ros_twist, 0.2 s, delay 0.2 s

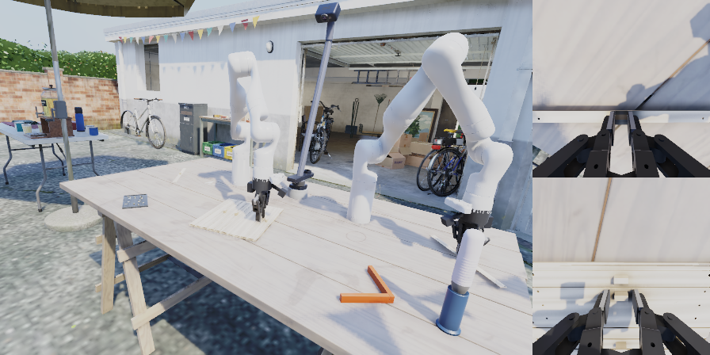R 371 56 37, 0 0 -100, 96 29 0, 32. L 137 696 38, 0 0 -100, -74 -67 0, 17. Camera 1170 656 466, -78 -57 -27, -60 80 6

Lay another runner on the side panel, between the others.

right_twist: {linear: {x: 0.000, y: -0.019, z: 0.043}, angular: {x: 0.00, y: 0.01, z: -0.09}}
right_gripper: {position: 0.032}
left_twist: {linear: {x: 0.114, y: -0.153, z: 0.024}, angular: {x: -0.03, y: 0.02, z: -0.11}}
left_gripper: {position: 0.000}
